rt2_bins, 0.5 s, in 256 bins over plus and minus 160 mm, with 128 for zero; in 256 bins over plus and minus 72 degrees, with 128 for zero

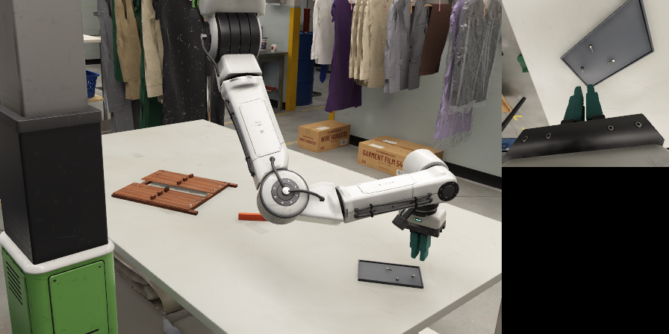R 642 -336 59, 19 4 -98, -22 97 0, 10. Base. Camera -409 -952 644, 61 72 -32, 77 -64 3

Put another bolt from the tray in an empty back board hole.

0 115 125 114 138 90 125 228 128 128 128
